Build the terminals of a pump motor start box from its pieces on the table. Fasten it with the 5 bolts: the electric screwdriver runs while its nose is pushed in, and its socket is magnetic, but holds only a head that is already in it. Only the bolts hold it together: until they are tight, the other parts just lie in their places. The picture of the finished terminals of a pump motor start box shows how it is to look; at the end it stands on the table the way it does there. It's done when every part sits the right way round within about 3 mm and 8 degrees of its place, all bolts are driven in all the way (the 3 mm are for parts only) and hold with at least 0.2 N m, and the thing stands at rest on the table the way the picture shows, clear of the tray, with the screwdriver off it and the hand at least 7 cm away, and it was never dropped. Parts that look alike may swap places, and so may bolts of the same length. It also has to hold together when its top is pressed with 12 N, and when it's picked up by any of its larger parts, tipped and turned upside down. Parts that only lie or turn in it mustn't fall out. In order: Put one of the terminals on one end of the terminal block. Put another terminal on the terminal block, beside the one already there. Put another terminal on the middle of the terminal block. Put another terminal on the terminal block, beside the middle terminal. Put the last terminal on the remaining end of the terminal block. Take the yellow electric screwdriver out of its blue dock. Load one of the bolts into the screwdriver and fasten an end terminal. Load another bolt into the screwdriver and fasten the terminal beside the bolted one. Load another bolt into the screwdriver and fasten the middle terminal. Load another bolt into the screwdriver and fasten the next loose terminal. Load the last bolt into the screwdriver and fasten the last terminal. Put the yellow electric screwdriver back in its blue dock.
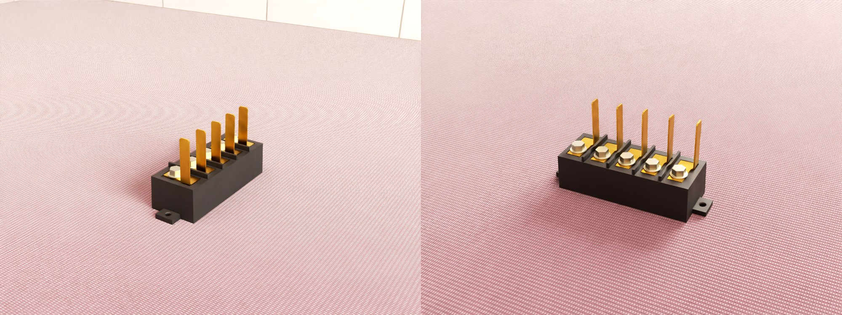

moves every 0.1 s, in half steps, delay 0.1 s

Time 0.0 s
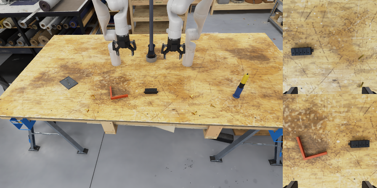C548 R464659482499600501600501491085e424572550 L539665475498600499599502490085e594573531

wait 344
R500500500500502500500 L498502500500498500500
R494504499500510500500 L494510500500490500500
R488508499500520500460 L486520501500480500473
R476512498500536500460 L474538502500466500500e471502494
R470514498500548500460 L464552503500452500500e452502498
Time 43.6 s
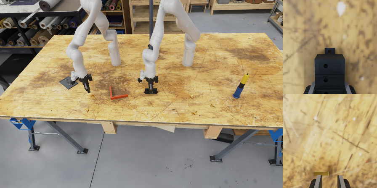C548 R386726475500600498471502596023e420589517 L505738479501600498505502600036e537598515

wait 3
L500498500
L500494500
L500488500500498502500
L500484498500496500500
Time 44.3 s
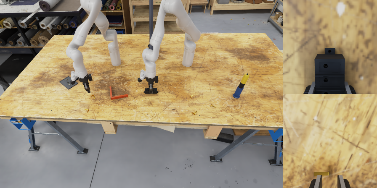C548 R386726475500600498471502596023e420589517 L505737479501600498505502600036e538597516

L498486498500492500500
L496490500500488500500
L496498500500484500500
L498506498500486500500
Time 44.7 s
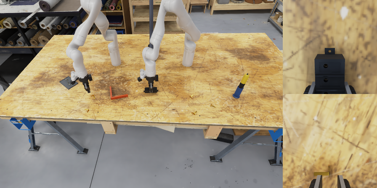C548 R386726475500600498471502596023e420589517 L505735479501600498497502600036e537596517

L500512498500492500500
L500514500500496500500
L498510500
L500508500
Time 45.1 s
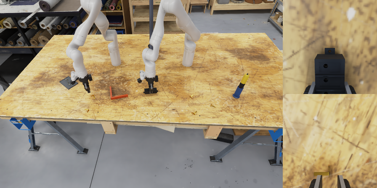C548 R386726475500600498471502596023e420589517 L504738479501600498493502600036e536598516

L500504500
L502504500500500500515
L500502500500500500514
hold
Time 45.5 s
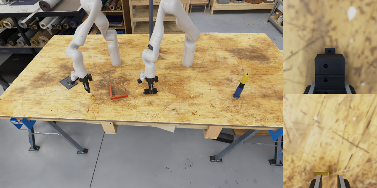C548 R386726475500600498471502596023e420589517 L504739479501600498493502600050e536598516

L500500500
hold
hold
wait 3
Le531500467
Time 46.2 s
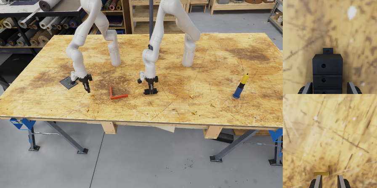C548 R386726475500600498471502596023e420589517 L504739479501600498493502600050e536598516

hold
hold
hold
hold
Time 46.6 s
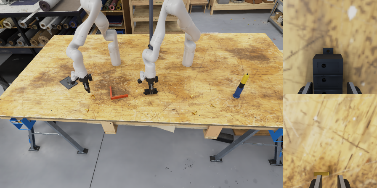C548 R386726475500600498471502596023e420589517 L504739479501600498493502600050e540598512

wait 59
R500502500
R502508500 L500494500
R504518500500498500500 L500488500
R504532500500496500500 L500474500
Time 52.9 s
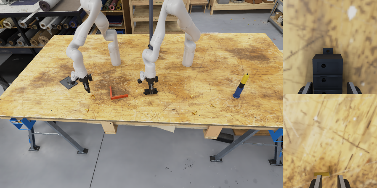C548 R386727475500600498471502596023e420590516 L504738479501600498493502600050e540597512

R504540500 L500466500
R502540500500498500500 L498460498
R502536500 L500462500
R500530500 L500470500
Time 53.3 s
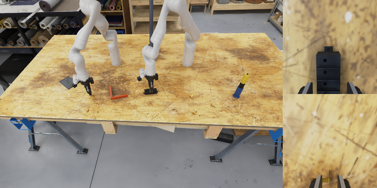C548 R387736475500600498468501595023e418594511 L504730479501600498493502600050e543593515

R502526500 L500480500
R500514498
R500510500500500500477
L500500500
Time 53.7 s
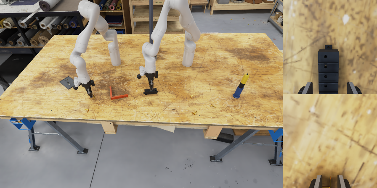C548 R387740475500600498468501595019e417596509 L504727479501600498493502600050e544592516

R500502500
hold
hold
hold
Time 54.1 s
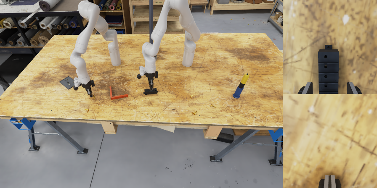C548 R387740475500600498468501595000e417596509 L504727479501600498493502600050e544592516

hold
hold
hold
Le519500482
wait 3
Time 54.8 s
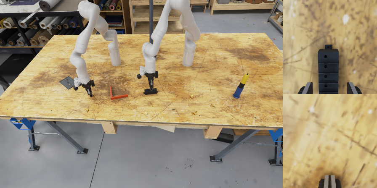C548 R387740475500600498468501595000e417596509 L504727479501600498493502600050e547592514

hold
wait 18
R500496500 L500498502500496502500
R500490500 L498492502500488506500
R500478500 L496484504503474512468
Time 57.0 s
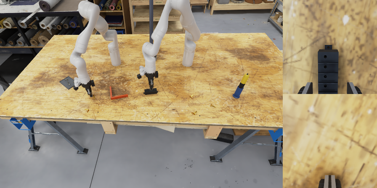C548 R387739475500600498468502595000e417596510 L504726480498600498487502599050e547592514

R504468500 L495474506506456520500
R516458501500494496500 L493468509508444525500
R534454503499488492500 L491462511512438529500
R555454506499480486500 L491462513517436531500
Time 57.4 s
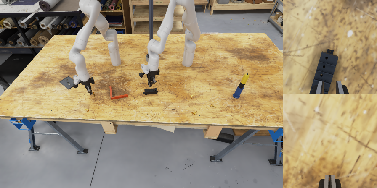C548 R390731475503600498465503594000e418591515 L503721482483599500454492588018e557586516

R577456506496472480500 L493462511521436532500
R591458507494468476500 L491462509525438532500
R599464510492466475500 L493462509529438530500
R601470510492466475500 L493462511533440529500
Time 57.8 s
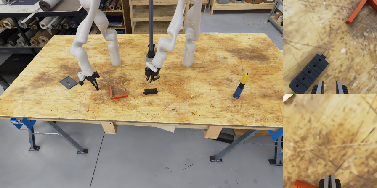C548 R408723476518598496446513583000e417585524 L501713484461592503425466556018e570582516

R603472506490466473500 L493462511535442529500
R603474506488466473500 L493464509537446529500e576502478
R605478507486466473500 L491466511537450529500
R605480509482466473500 L495474508532458523500
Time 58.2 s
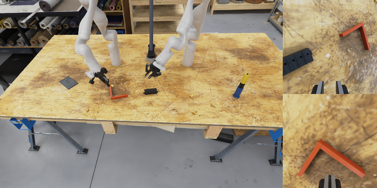C548 R430717478536593495431530566000e414582529 L499706486442581505420442513018e584581514

R605484509482468471500 L495482508525472516500
R605488507480468472500 L496490504515486511500
R605492509478468472500
R603494510476470474500 L498500502502500502500
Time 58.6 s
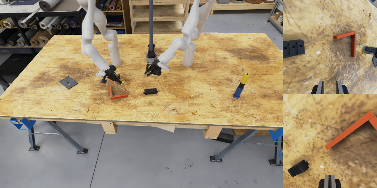C548 R452715480554584494425551542000e409583529 L498703487435576506424435495018e589582512

R597498508476472474500 L500500498
R595500508478474476500
R589502509478478476500
R581504509478480480500
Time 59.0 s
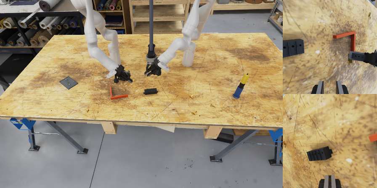C548 R472714482569572493429568518000e403588523 L498703487435576507424435495018e589582512

R559506505483486483500
R538504503489492489500
R516504501
R504502502498500498500
